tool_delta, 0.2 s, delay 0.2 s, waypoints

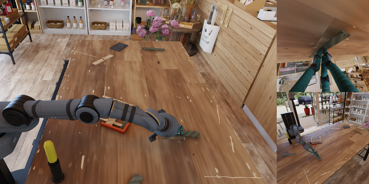R 255 761 718, 58 67 47, -81 38 46, 10. Base. Camera 802, 4 60 80, 100 -6 0

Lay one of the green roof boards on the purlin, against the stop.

R496498495499501498497 B500501500
